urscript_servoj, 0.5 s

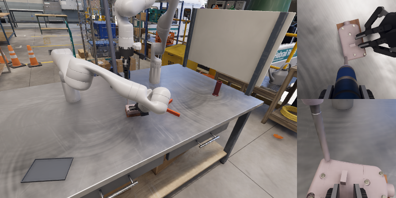R joints 4 85 -66 52 26 102 122, 419 -35 61, -79 10 -61, 13 99 1, 19. L joints 25 34 -49 84 27 74 43, 341 -61 243, 1 0 -100, 87 -50 1, 33. Camera 1053 -381 554, -71 47 -52, 52 85 6
servoj([0.0698, 1.4836, -1.1438, 0.9138, 0.4515, 1.7874, 2.1271]) # right
rq_move(199) # right
servoj([0.4406, 0.6005, -0.8589, 1.4611, 0.4683, 1.2841, 0.7504]) # left
rq_move(155) # left

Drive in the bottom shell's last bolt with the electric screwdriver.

servoj([0.0671, 1.4925, -1.1368, 0.9274, 0.4616, 1.7682, 2.1265]) # right
rq_move(200) # right
servoj([0.4415, 0.6066, -0.8564, 1.4659, 0.4703, 1.2794, 0.7505]) # left
rq_move(195) # left
